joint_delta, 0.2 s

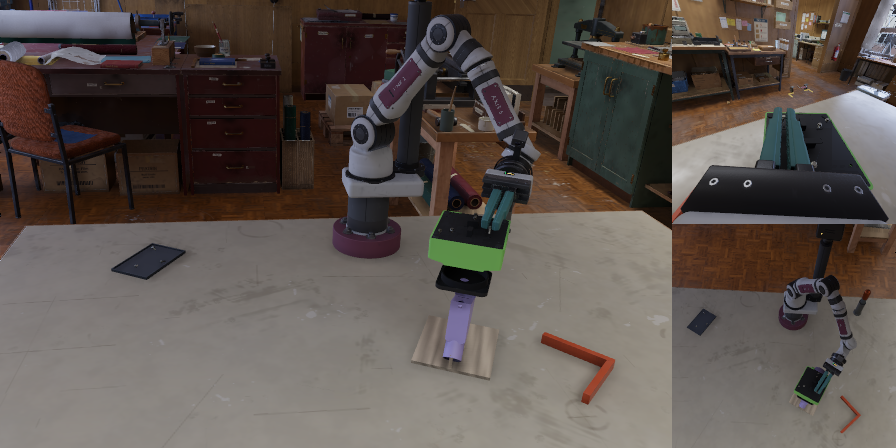R joints -38 32 111 -121 81 -61, 499 103 275, 82 -53 -21, -54 -84 0, 6. Camera 1390 -289 674, -91 14 -40, 14 99 3

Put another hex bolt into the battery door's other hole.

R501500508498497509494
